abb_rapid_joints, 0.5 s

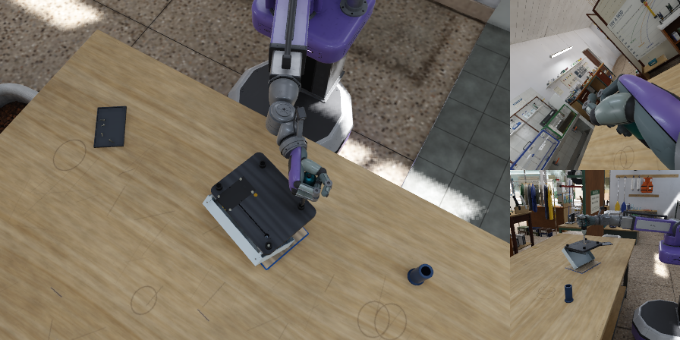R joints -25 97 63 82 -26 6, 654 429 373, 3 100 -1, 100 -3 9, 0, tips 35 64 102, 18 32 74, 6 29 74, -8 26 68, -20 27 69. Torso joints 545. Base. Camera 1023 477 1300, -33 -22 -92, -53 85 -2
MoveAbsJ [-25.3,97.1,63.3,81.6,-26.3,6.2], vmax, fine, tool0;
g_MoveTo 0.0;
Set_thumb [35.0,64.3,102.3];
Set_index [18.2,31.9,74.3];
Set_middle [5.8,28.9,74.2];
Set_ring [-8.4,26.1,68.3];
Set_little [-19.7,27.3,68.6];
Set_torso [545.0];
Set_base [0.0,0.0,0.0];

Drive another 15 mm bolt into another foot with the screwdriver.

MoveAbsJ [-25.2,96.8,63.1,81.6,-26.4,5.9], vmax, fine, tool0;
Set_thumb [33.7,65.8,101.7];
Set_index [18.6,31.4,73.3];
Set_middle [6.0,28.8,73.8];
Set_ring [-7.4,26.1,65.3];
Set_little [-17.5,26.5,51.6];
Set_base [0.1,0.0,0.0];
